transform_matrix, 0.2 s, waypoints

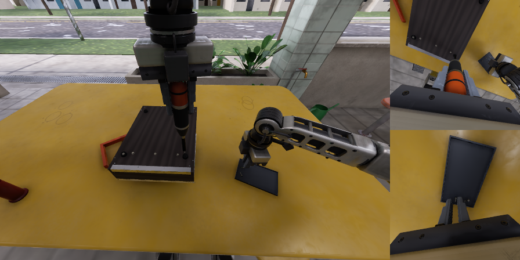R 383 -195 43, 0 0 -100, -100 -1 0, 13. L 352 32 318, 1 0 -100, 16 -99 0, 34. Base. Head 0 45. Camera 121 0 481, 71 0 -71, 0 -100 0
right matrix: 0.007 -1.000 0.001 0.383 -1.000 -0.007 -0.001 -0.195 0.001 -0.001 -1.000 0.043; gripper: 0.013
left matrix: 0.987 0.163 0.007 0.352 0.163 -0.987 0.002 0.032 0.007 0.000 -1.000 0.318; gripper: 0.034
base: 0.000 0.000 0.000
head: 0.000 0.787

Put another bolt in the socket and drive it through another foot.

right matrix: 0.007 -1.000 0.001 0.382 -1.000 -0.007 -0.001 -0.195 0.001 -0.001 -1.000 0.043
left matrix: 0.987 0.163 0.007 0.349 0.163 -0.987 0.002 0.030 0.007 0.000 -1.000 0.317; gripper: 0.024
head: 0.003 0.787
